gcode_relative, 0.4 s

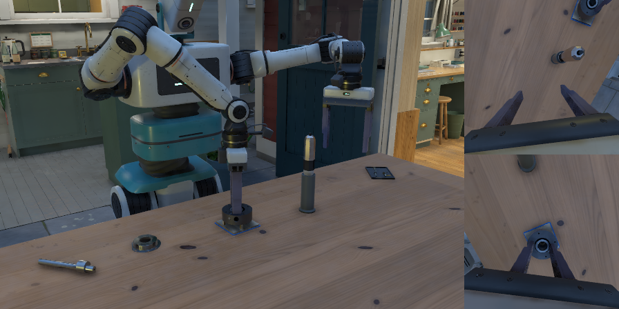R 397 -7 58, 0 0 -100, 88 -47 0, 42. L 462 325 183, 0 0 -100, -87 -50 0, 100. Base. Camera 1305 -593 540, -81 51 -30, 54 84 -1

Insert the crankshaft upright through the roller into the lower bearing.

T1 G91 G1 X1.3 Y-6.2 Z14.5 A0.0 B0.0 C-3.2 S42.1
